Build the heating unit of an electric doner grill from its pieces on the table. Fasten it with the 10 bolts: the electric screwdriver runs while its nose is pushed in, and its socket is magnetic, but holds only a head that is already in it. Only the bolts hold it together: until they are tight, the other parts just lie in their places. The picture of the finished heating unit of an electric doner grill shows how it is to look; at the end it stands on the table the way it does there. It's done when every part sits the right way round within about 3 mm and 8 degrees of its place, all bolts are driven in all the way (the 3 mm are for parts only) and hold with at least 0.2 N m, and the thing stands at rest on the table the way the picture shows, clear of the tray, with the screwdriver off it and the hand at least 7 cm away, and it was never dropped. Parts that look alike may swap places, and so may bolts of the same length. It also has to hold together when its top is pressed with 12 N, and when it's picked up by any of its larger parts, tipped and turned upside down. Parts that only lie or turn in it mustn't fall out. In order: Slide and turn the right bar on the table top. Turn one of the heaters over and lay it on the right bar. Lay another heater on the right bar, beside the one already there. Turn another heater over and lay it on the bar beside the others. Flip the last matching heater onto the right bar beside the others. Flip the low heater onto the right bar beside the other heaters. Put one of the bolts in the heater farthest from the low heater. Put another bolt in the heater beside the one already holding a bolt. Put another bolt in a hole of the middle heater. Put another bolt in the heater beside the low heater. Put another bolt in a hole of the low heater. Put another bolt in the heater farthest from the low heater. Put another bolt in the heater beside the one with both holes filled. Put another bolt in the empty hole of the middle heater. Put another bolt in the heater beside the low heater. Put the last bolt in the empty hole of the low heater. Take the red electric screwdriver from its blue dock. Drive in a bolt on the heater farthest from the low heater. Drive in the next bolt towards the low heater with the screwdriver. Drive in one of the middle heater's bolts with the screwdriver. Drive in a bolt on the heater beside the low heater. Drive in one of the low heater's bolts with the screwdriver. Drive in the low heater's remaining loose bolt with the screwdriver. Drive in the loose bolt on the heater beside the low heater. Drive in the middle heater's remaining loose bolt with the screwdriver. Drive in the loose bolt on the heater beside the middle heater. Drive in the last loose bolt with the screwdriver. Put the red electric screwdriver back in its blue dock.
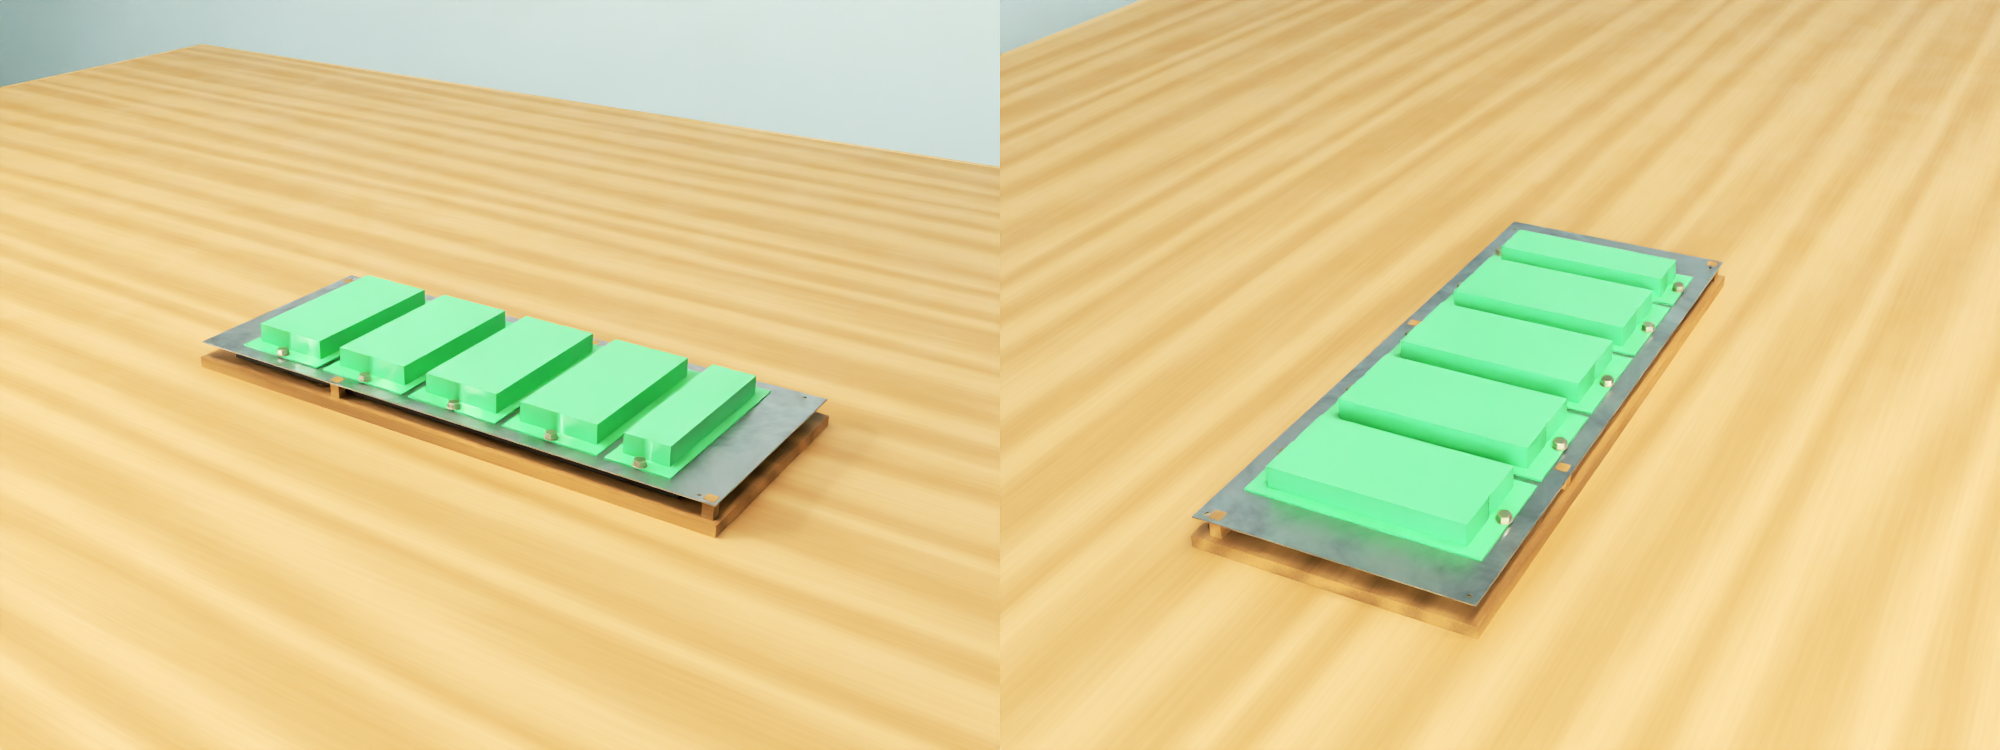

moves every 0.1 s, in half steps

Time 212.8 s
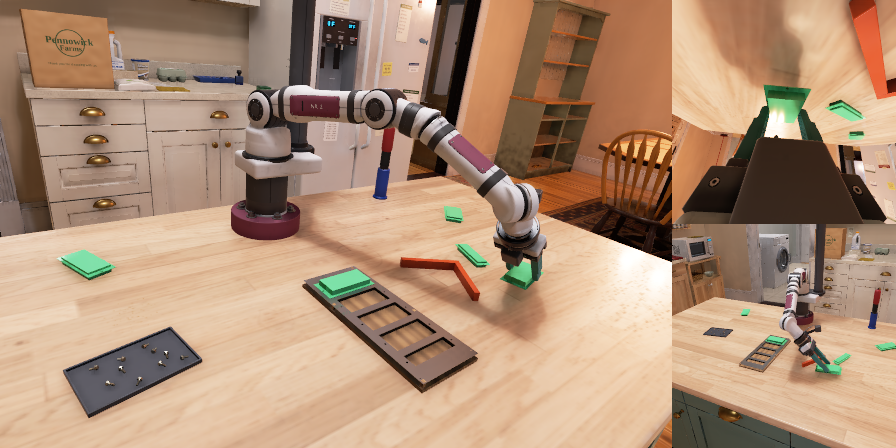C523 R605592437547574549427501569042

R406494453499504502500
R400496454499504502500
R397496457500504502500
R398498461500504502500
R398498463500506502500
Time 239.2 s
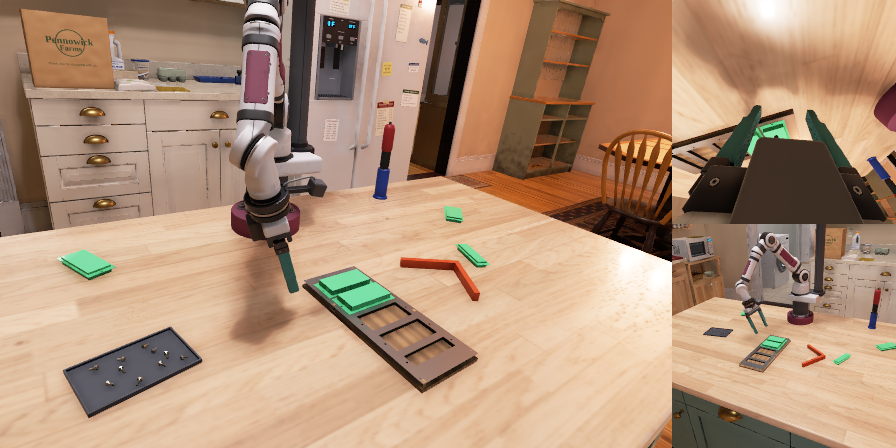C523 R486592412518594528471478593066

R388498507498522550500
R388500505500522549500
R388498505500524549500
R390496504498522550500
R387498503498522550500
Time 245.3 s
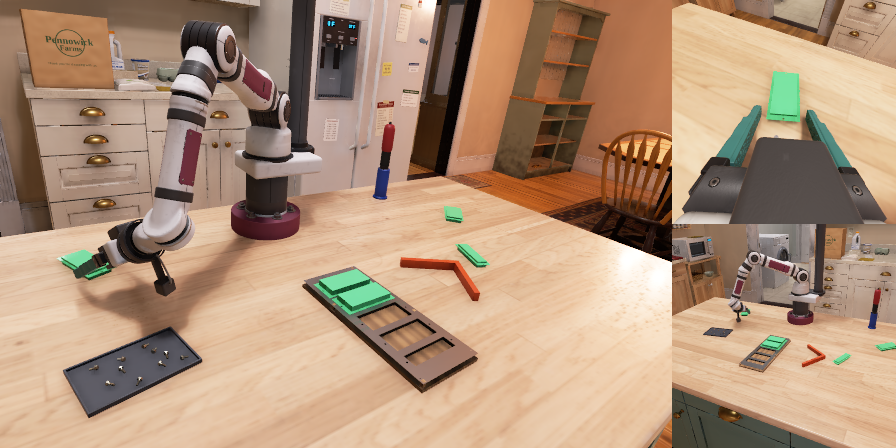C523 R400599416429557542552501585066

R500516500
R500512500
R500508500500500500500
R500506498
hold
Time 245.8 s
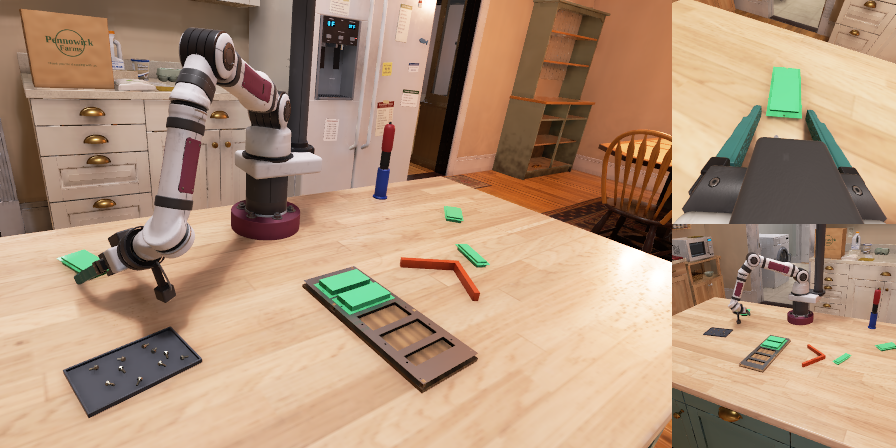C523 R400601416429557542552501585066

R500502500500500500460
R500502502500500500460
R500500500500500500460
R500500500500500500460
R500500500500500500460
R500500500500500500490
R500500500500500500490
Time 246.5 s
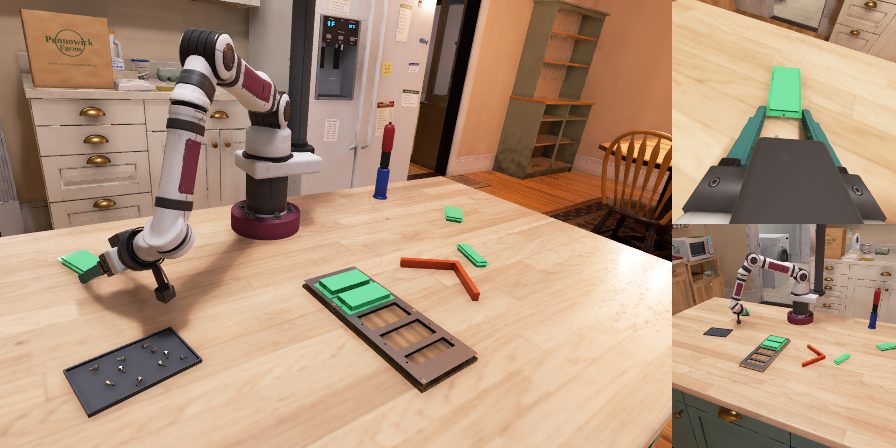C523 R400602416429557542552501585052

R500500500500500500490
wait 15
R500498500
R502480500
R504456499500500498500
R519436493501500487500
R540428488502500475500
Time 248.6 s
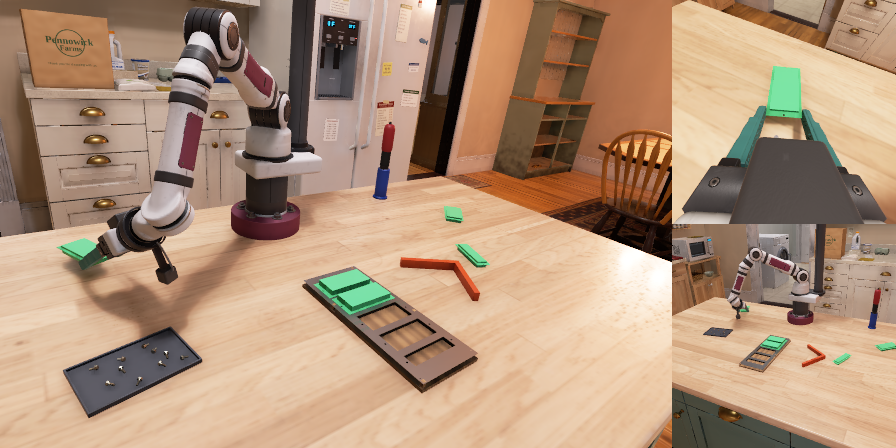C523 R402592415433561542552498586052

R566434484502498458500
R588448480500496442500
R600460478498494433500
R603468477495494431500
R603474477493492430500
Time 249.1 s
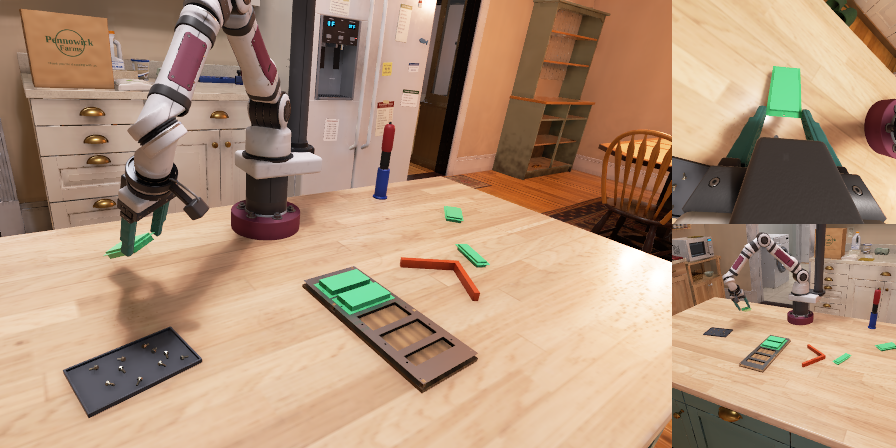C523 R426581410471588538540475588052

R605476476493492428500
R605478476491490428500
R605480474487490429500
R607484474485490430500
R611488473482490428500
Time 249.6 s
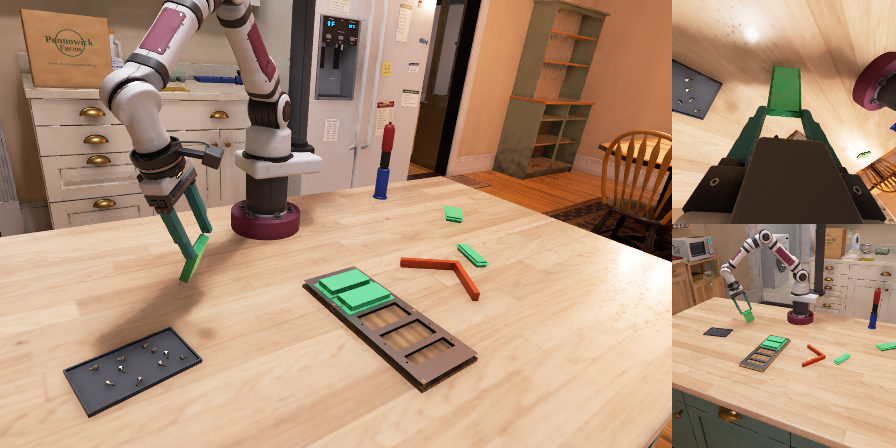C523 R454576404527592528513468594052

R613490474480492429500
R612492477478492429500
R607492476477494430500
R603494475475494430500
R599504474476496434500
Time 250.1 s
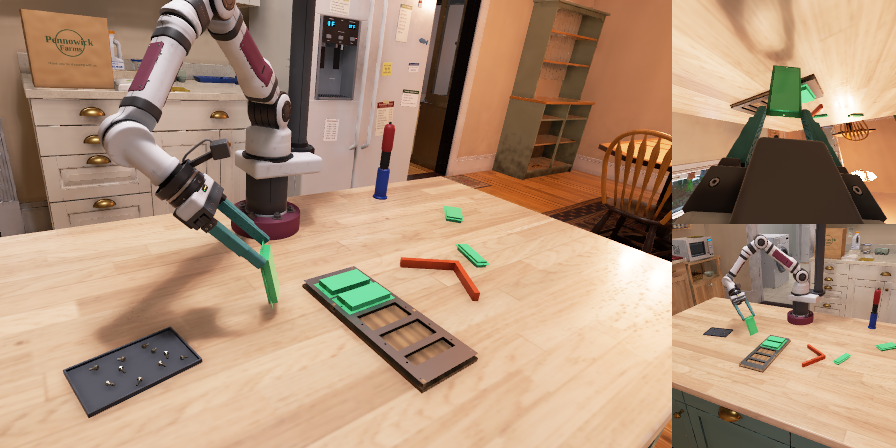C523 R482574397575564515491488599052

R593514475477498440500
R564528484484500459500
R530536495491502482500
R492536500
R467532500
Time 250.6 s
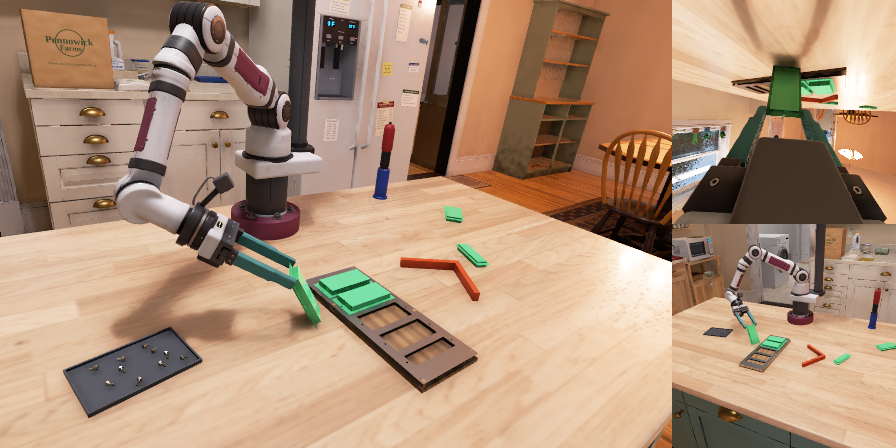C523 R491581395589545509490500599052

R453532495
R451540493500500502500
R453546495
R458548496
R464548496
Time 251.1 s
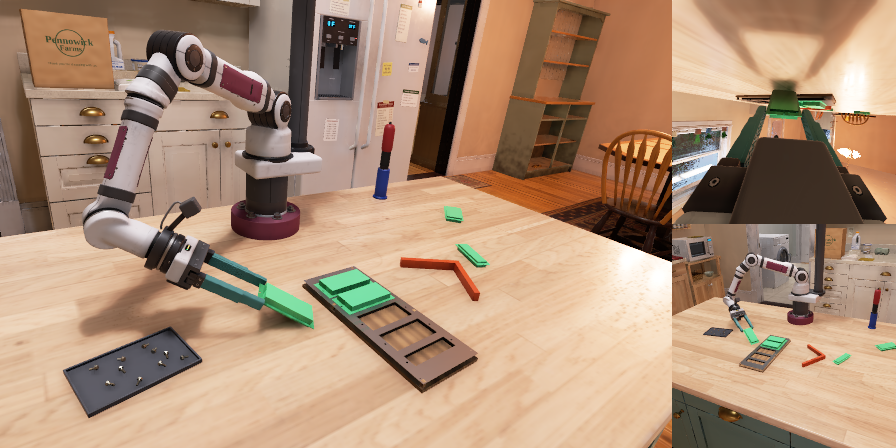C523 R479592394589544510489499599052

R470548495
R478544495
R484538496
R491524498
R496512499
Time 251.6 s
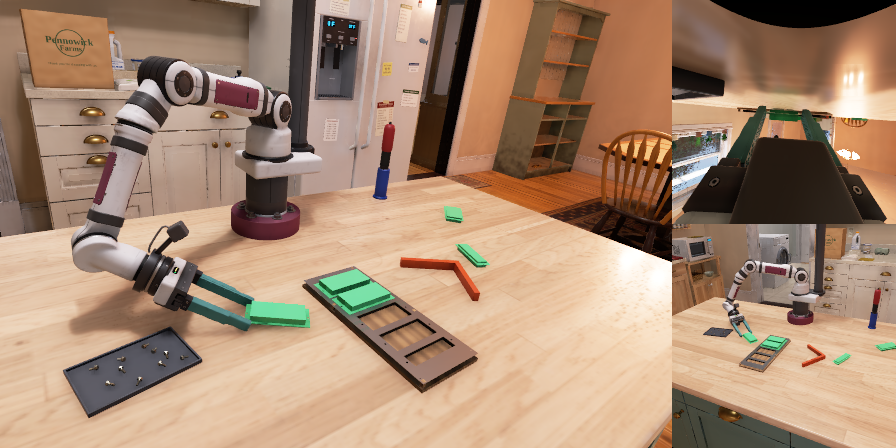C523 R475601393589545510490499599052

hold
hold
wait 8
R500500500500500500514
R500500500500500500509
hold
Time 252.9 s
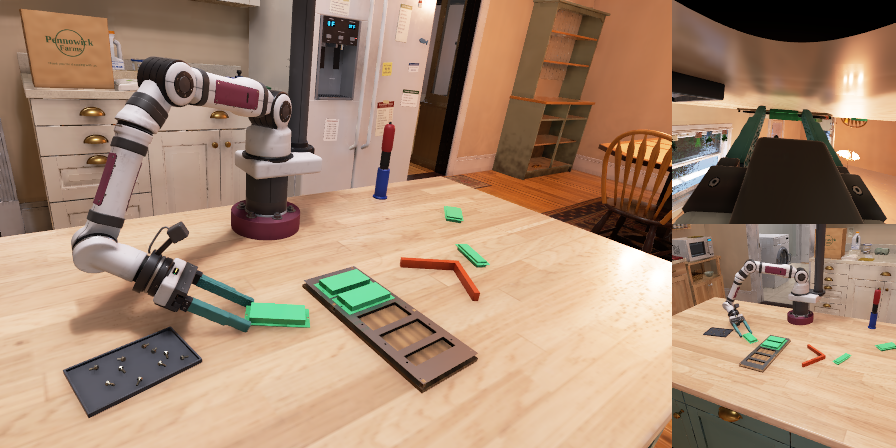C523 R475601393589545510490499599060

hold
hold
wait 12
R500486500
R498466499500500500497
R502462500498500517507
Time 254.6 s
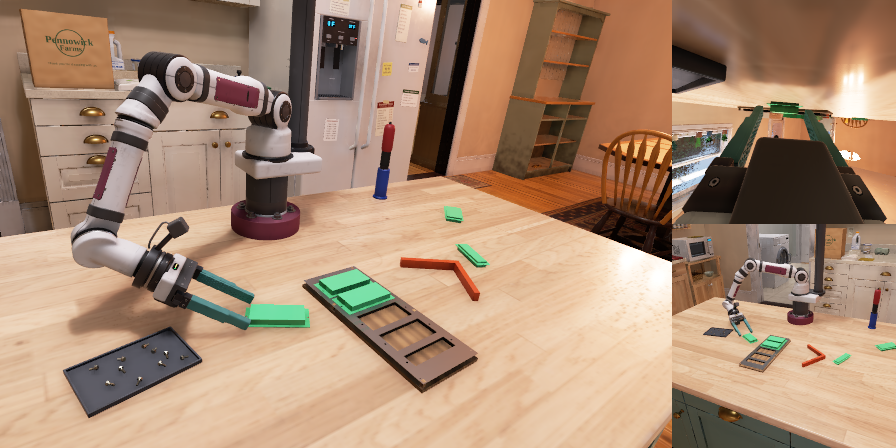C523 R475598393589545509490499599059

R511470502495500538500
R521482503493498555500
R525490502493498565500
R526492504494498569500
R524490504494500569500
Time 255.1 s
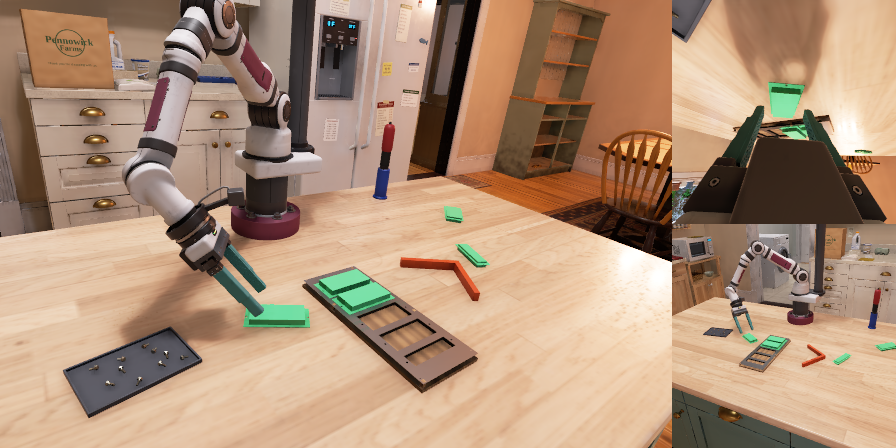C523 R480594394558581506489500599058

R521490503493500565500
R521492501494500559500
R518494500494500553500
R516496500495500547500
R512508499496500534500
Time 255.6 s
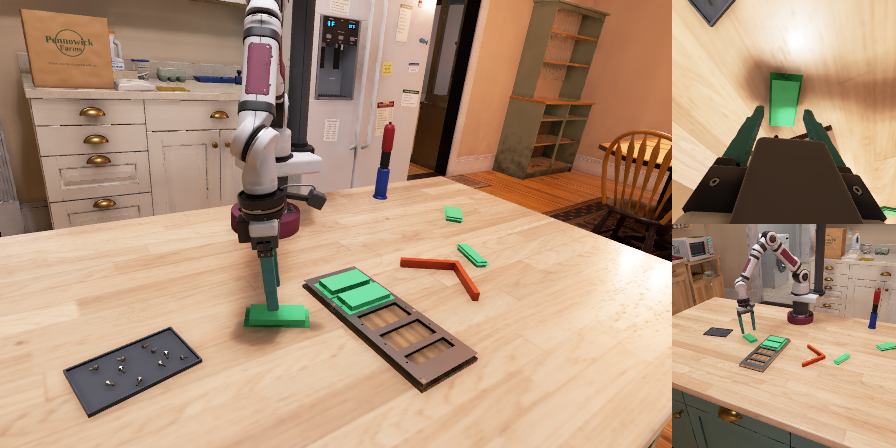C523 R485592394510600501489500599058

R506524501497502521500
R502524501498502511500
hold
hold
hold
hold
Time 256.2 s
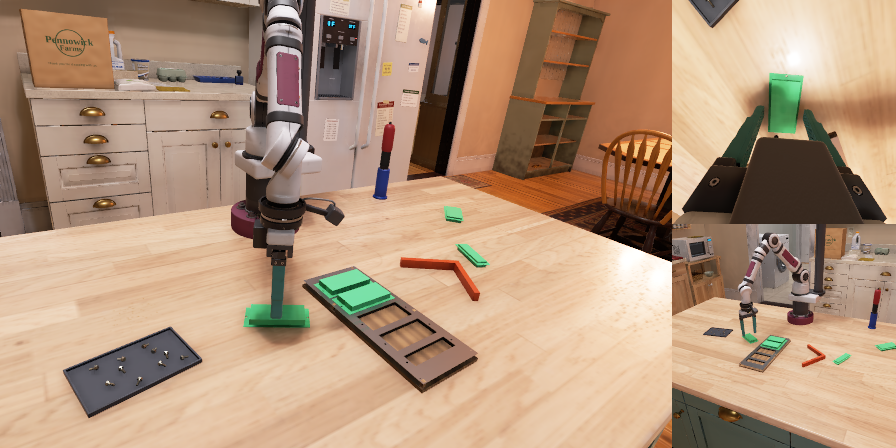C523 R485596394499600500490500599058

hold
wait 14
R500504500
R502510500500498500500
R504514499
R502516500500498498500
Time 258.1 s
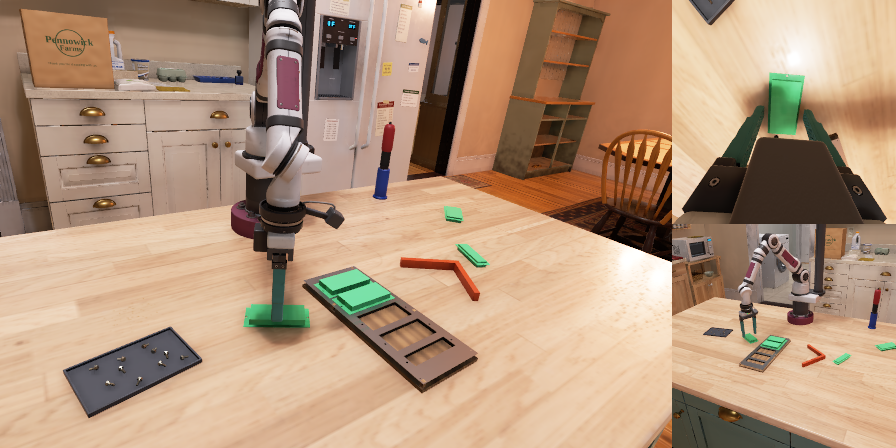C523 R486597394499600500489500599058

R500516502
R500514502
R500510500
R500508500
R500506500
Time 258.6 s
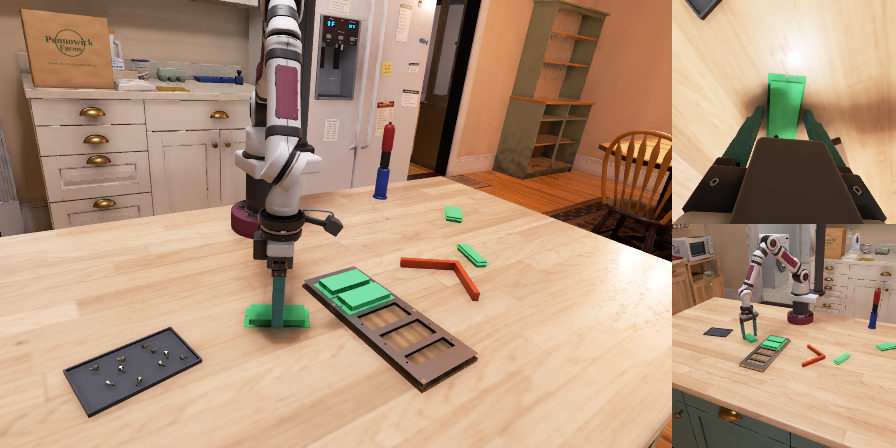C523 R486601394500600500488500599058

R500504500
R500502500500500500460
R500500500500500500460
R500500500500500500460
R500500500500500500460
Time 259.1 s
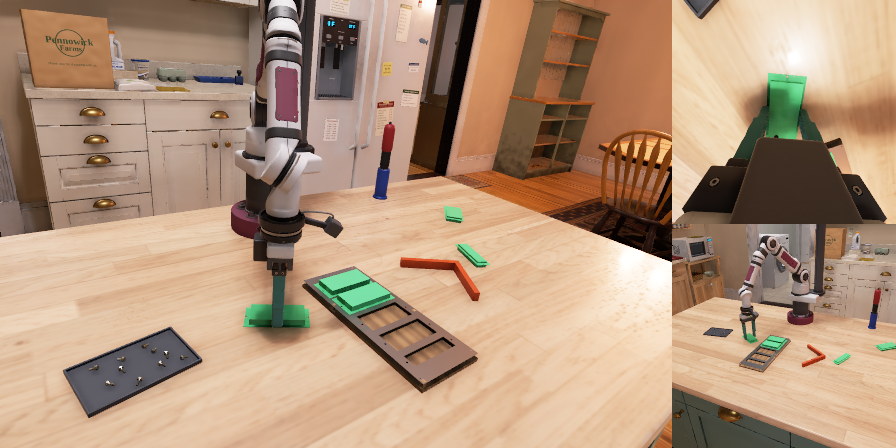C523 R486601394500600500488500599042

R500500500500500500490
R500500500500500500490
R500500500500500500490
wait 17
R500498500
R502478500
R508456498500496500500
R538446503500486500500
R572452507500476500500
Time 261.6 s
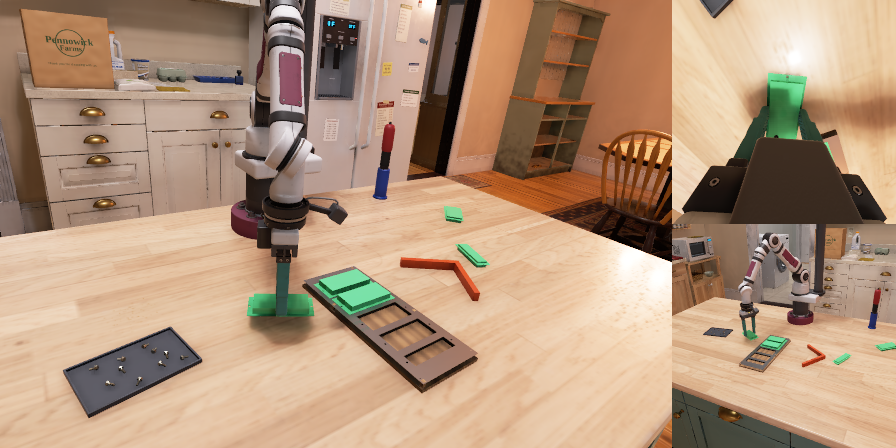C523 R489594394500600500484500599042

R597466509500468502500
R609478508500464500500
R613490509500462498500
R612496510500462498500
R606502513501462498500
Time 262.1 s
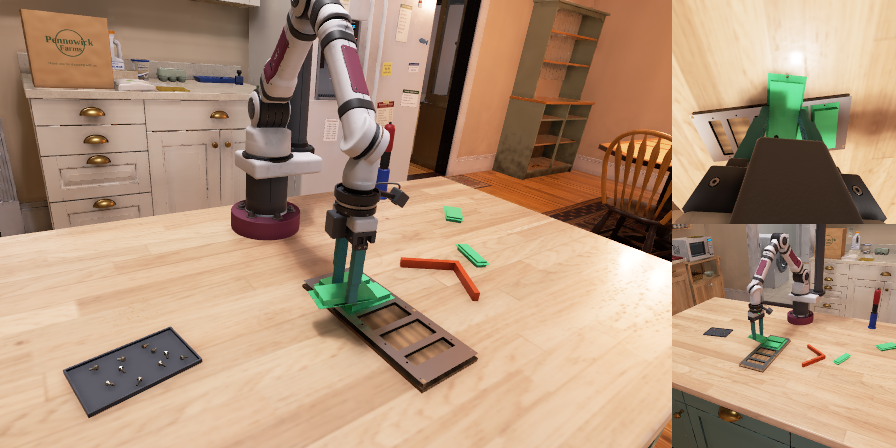C523 R516589397499600499455500589042

R600508513501466498500
R570522510500476498500
R536532505500488498500
R513526501
hold
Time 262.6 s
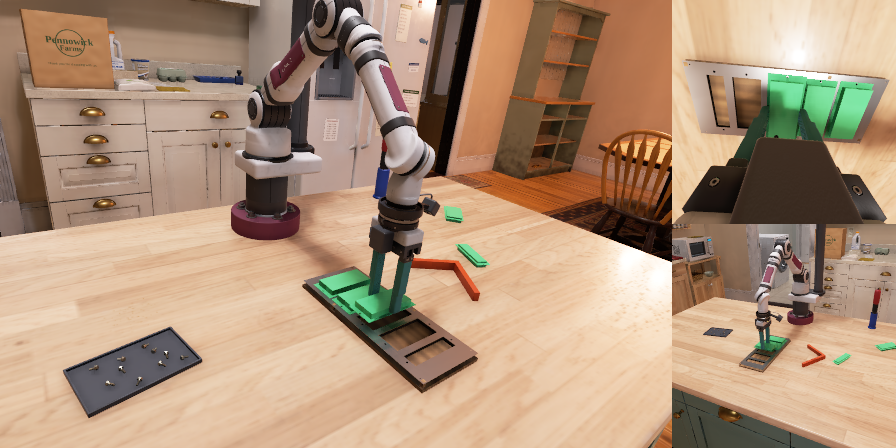C523 R531594399499600500440500580042

R500502500
hold
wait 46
R502500500
R506504501
R508506500
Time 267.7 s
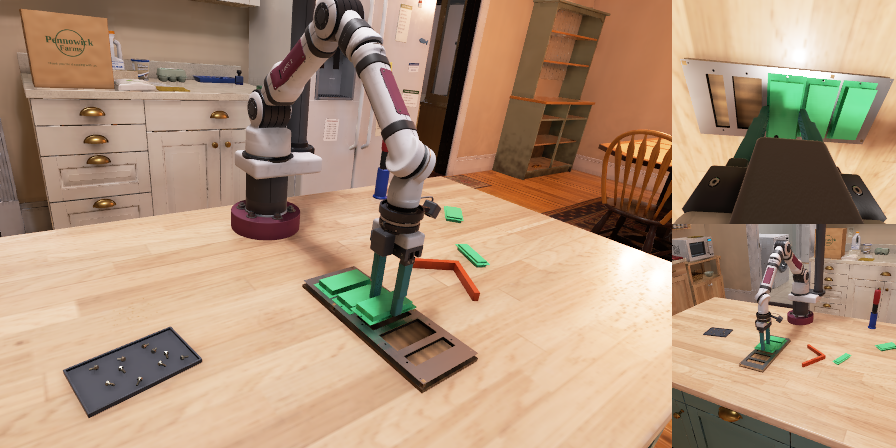C523 R531595399499600500440500580042

R506508501500498498500
R502508500
R500508500
R500506500
R500506500
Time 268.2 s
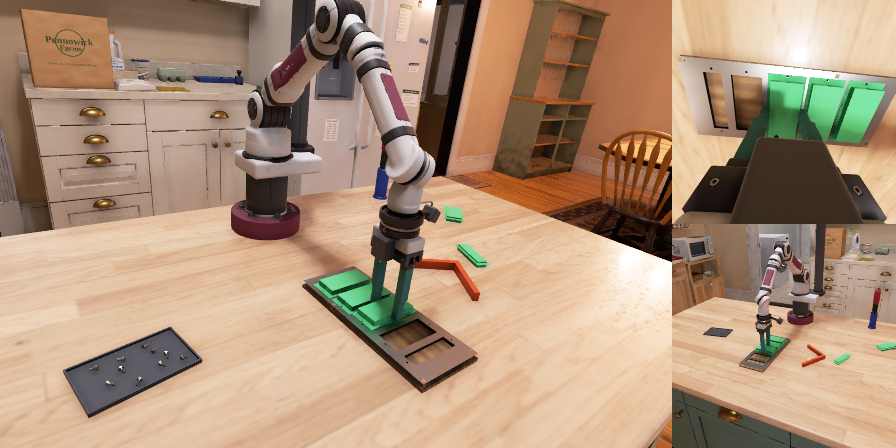C523 R532597399500600499439501579042

R500504500
R500504500
hold
R500504500
R500504500
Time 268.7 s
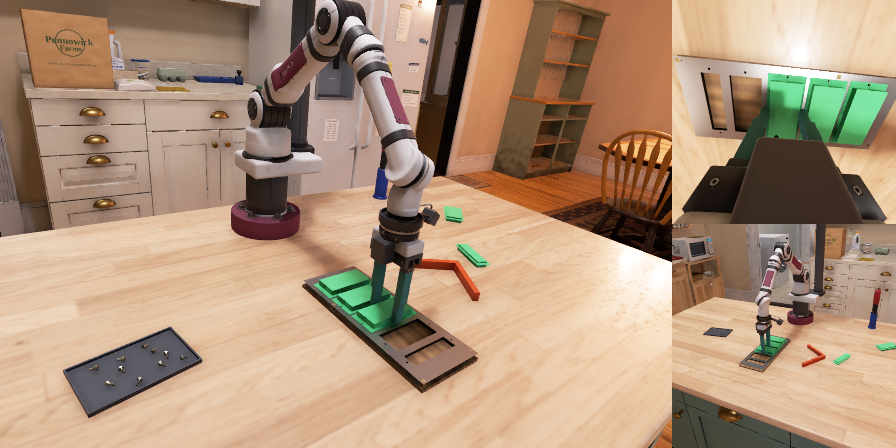C523 R532598399500600499439501579042

hold
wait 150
R500502500500500500515
R500502500500500500504
hold
hold
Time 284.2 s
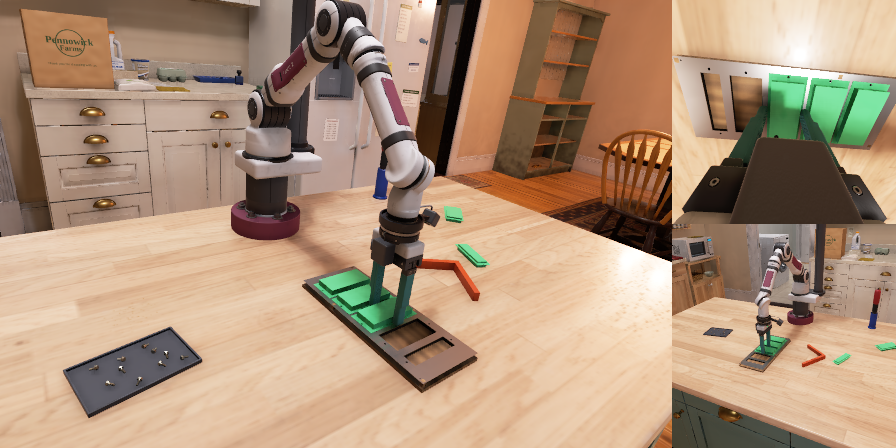C523 R532599399500600500439501579046

hold
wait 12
R500488500
R500470500
R508464517504498499500
R524472546512494497500
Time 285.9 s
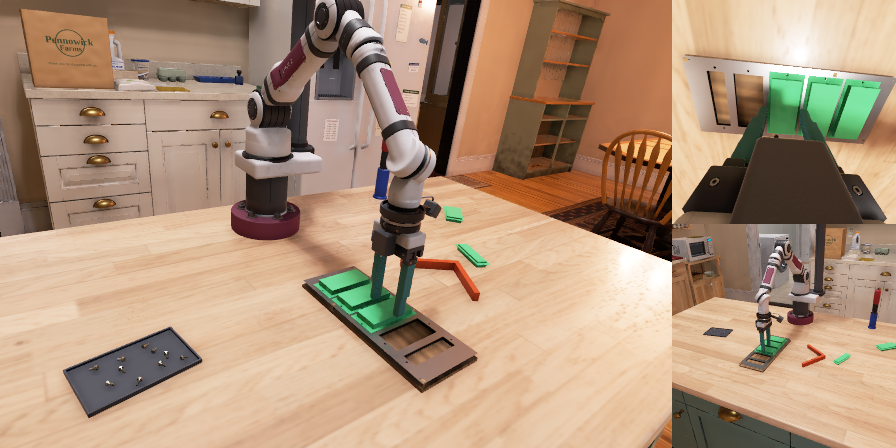C523 R532594400501600500439500579046

R537484573517488494500
R545490590521484493500
R549496597522484490520
R549498599522484490500
R547500600524484490500
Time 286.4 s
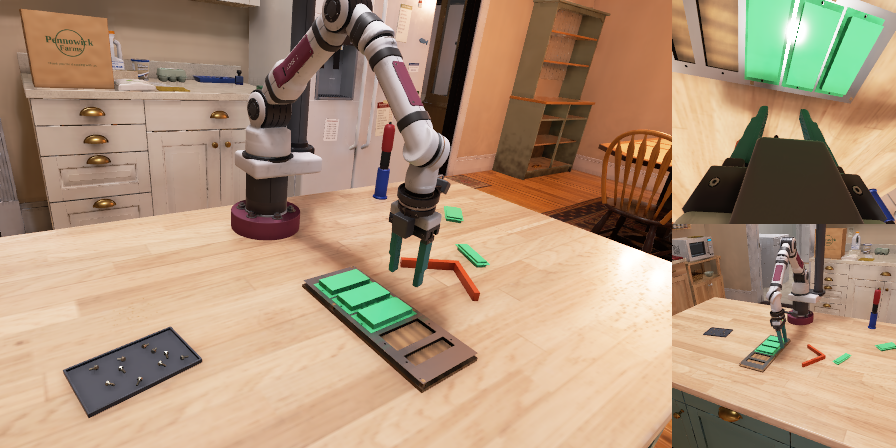C523 R543591422506598516429492570053

R548502602524484490500
R548502602524484488500
R548500602524484488500
R550500601526484487500
R549500599526484487500
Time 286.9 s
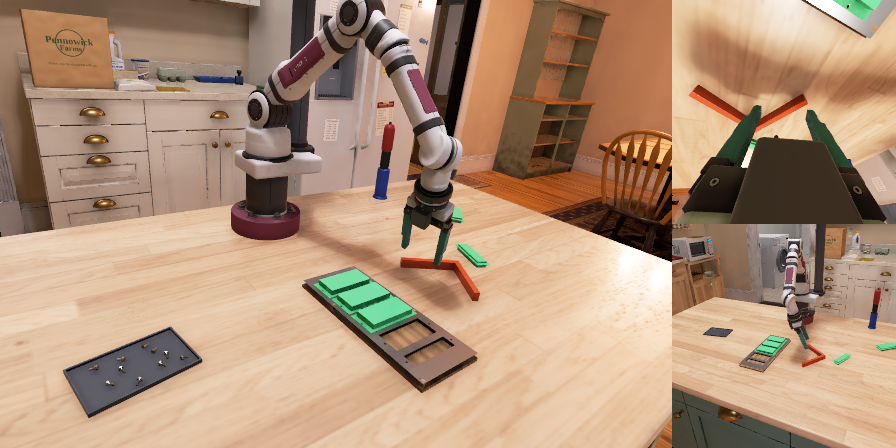C523 R556591448511592537419486557066

R547500598525484486500
R546500596523486486500
R547500598523486486500
R549502599525486486500
R551502599525486486500
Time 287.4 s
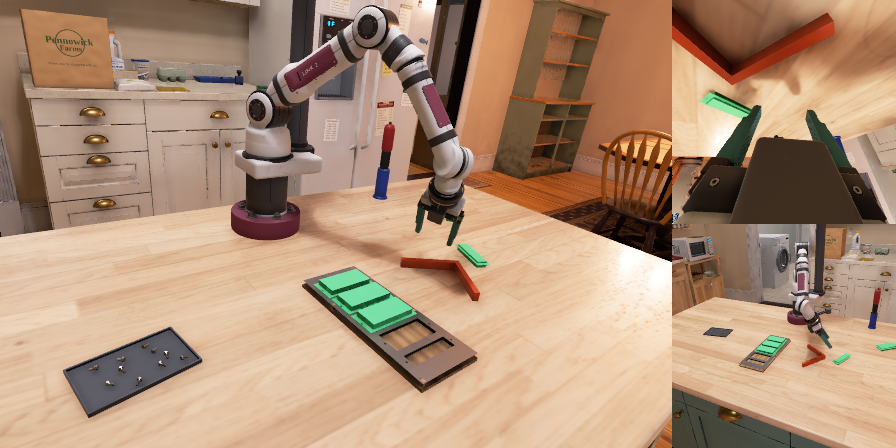C523 R568591473514582556411486543066

R550504595525488484500
R548502593523488484500
R548498593523488484500
R550496595523488484500
R551498597525490484500
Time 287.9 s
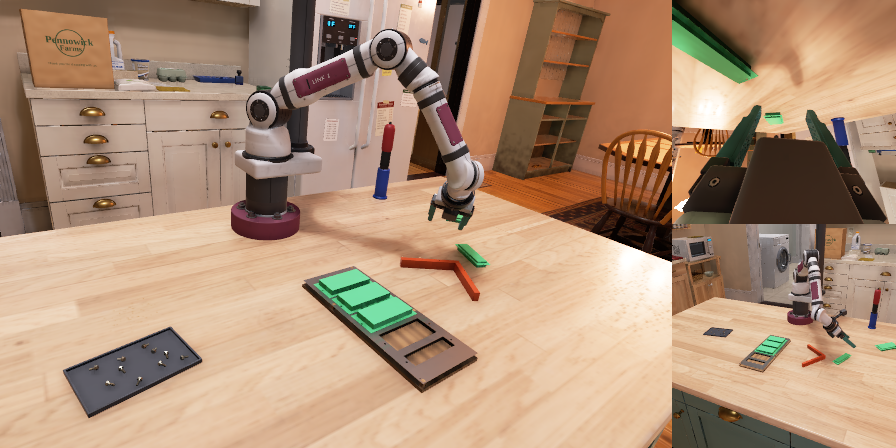C523 R580591497516567572405490530066

R549498599525492484500
R549496599525492484500
R549496597523492484500
R548500593521494485500
R537510573518496487500
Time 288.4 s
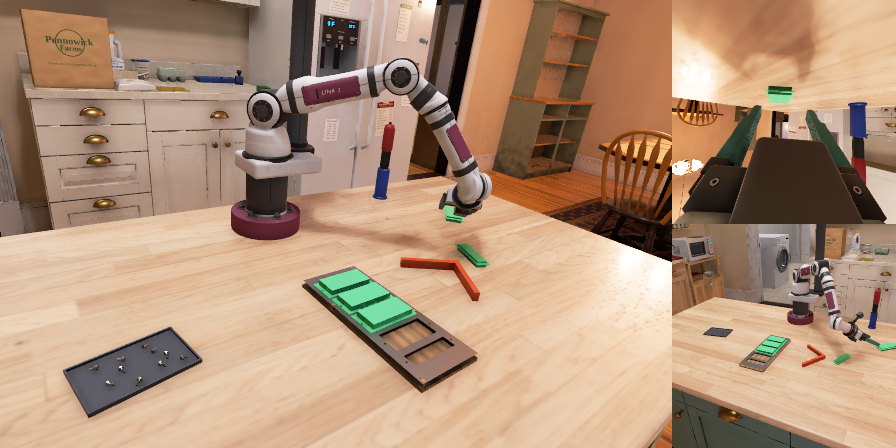C523 R593590522516550585402498520066

R520524540510498491500
R506526515
R501516504
R500506500502502500500
hold
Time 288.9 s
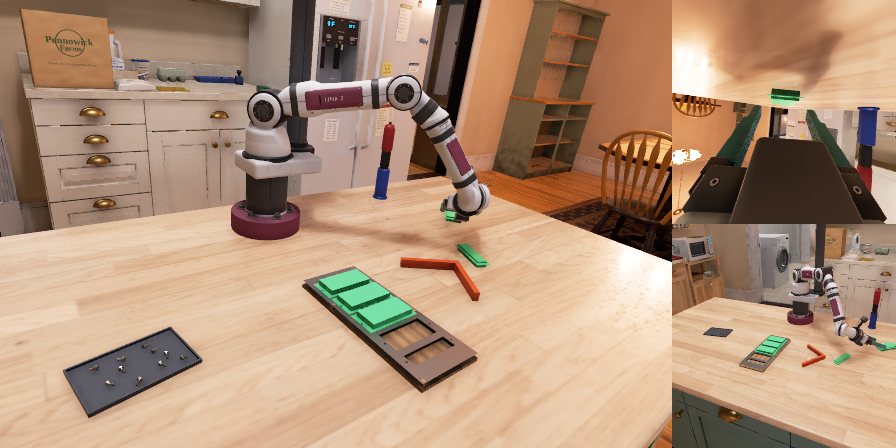C523 R595594528517545588402500519066

R500500500
hold
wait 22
R500504500
R500514498498502500500
R500520498
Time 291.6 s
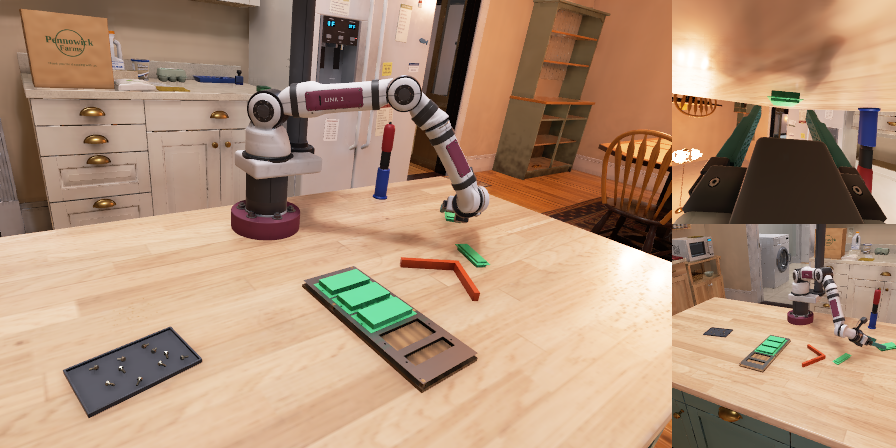C523 R595596528518545587402500520066

R500520498
R500518500
R500516500
R500512500
R500508500
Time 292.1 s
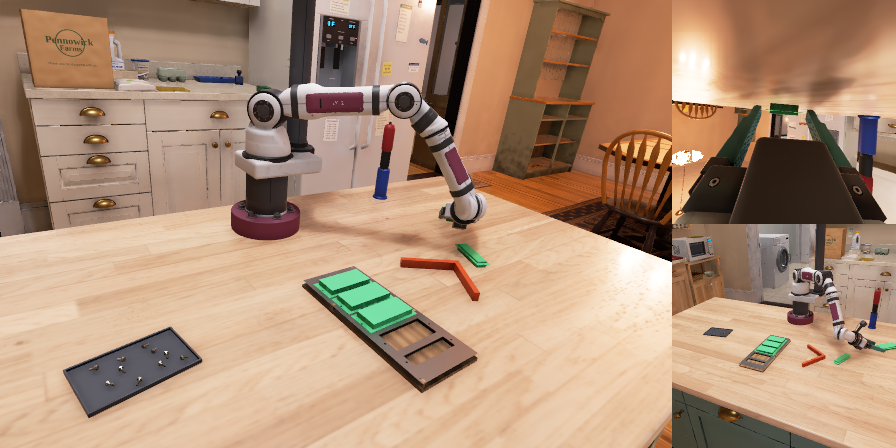C523 R595600528518545587402500520066

hold
R500504500
R500502500500500500460
R500502500500500500460
R500500500500500500460
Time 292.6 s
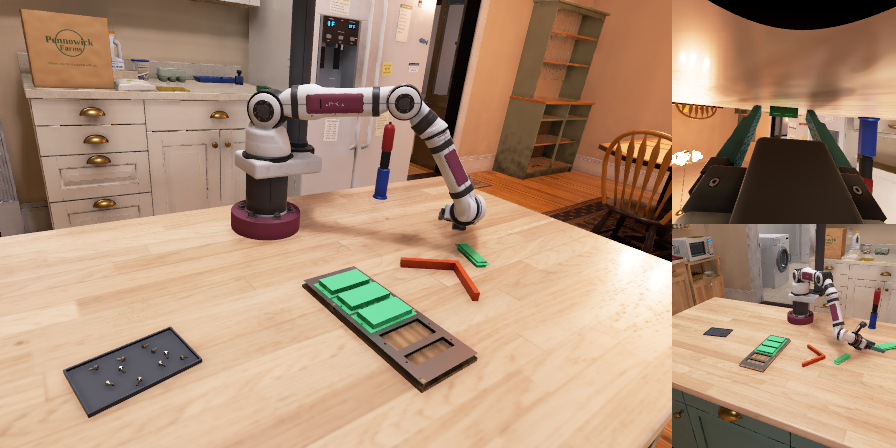C523 R595601528518545587402500520063

R500500500500500500460
R500500500500500500490
R500500500500500500490
R500500500500500500490
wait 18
R500484500
R498460500
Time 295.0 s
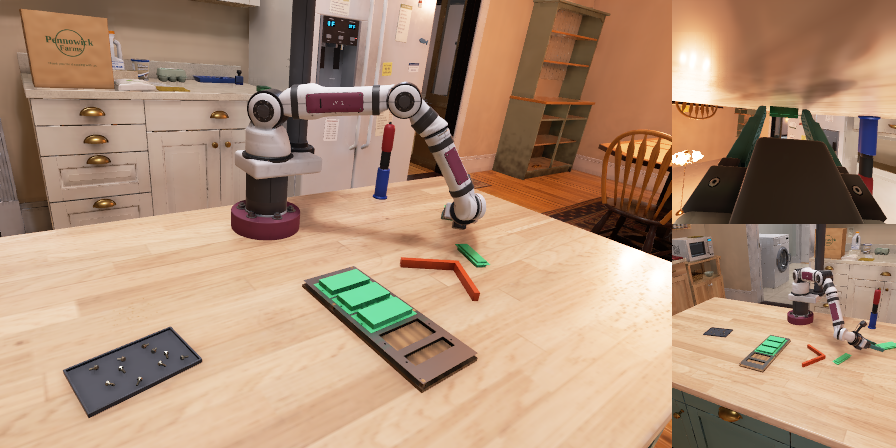C523 R595599528518546587402500521052

R493438489490498500500
R485422471475496500500
R474426451456492498500
R465444434442490498500
R459460426434488500500
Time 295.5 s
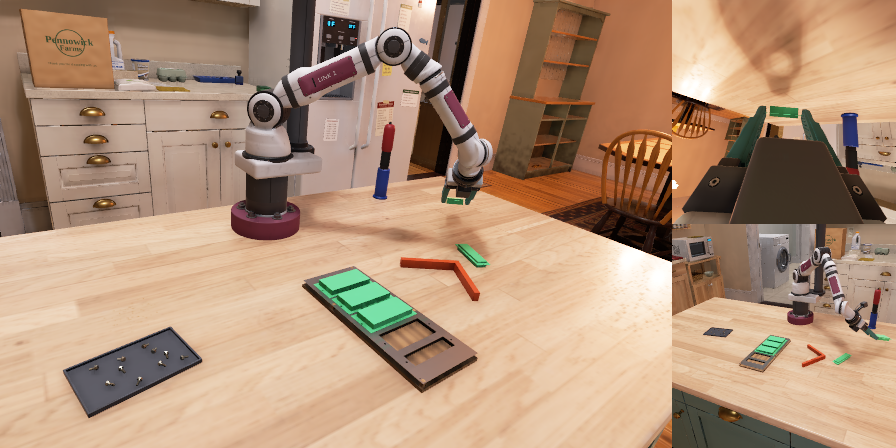C523 R589583517516572567401508515052

R455466425432488498500
R455470427430488499500
R454474429430490499500
R455478433432490498500
R454480439432490498500
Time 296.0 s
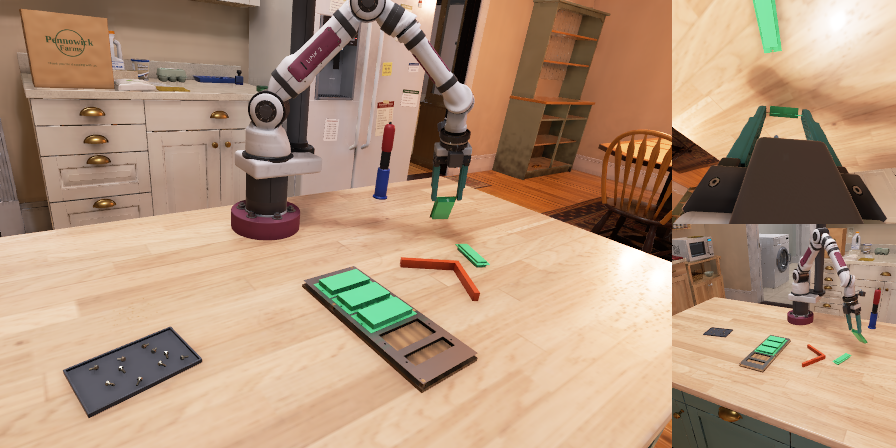C523 R577577498514598514401514498052

R454484445434490498500
R455488449436490499500
R453492450438490499500
R449492451436490499500
R445494452434492498500
